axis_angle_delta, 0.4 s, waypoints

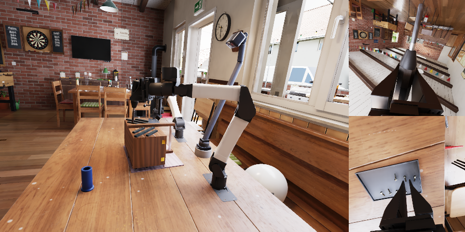R 180 -762 24, 1 -3 -100, -7 -100 3, 12. L 419 70 345, 84 -54 -8, 54 84 -2, 34. Camera 474 923 483, -28 -93 -24, -96 27 7

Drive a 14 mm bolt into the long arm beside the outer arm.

right position: 0.0 0.1 -0.6; rotation: 0.91 -0.06 0.41 0.7
left gripper: 2.3
